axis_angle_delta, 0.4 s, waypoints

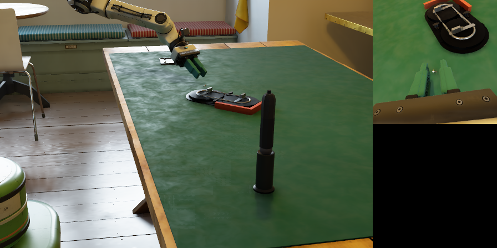R 769 53 48, 43 -72 -55, -86 -51 0, 22. Base. Camera 336 -1912 578, 18 92 -34, 98 -19 0

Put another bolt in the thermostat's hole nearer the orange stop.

position: 0.8 -0.8 0.3; rotation: 0.86 0.51 -0.01 29.1
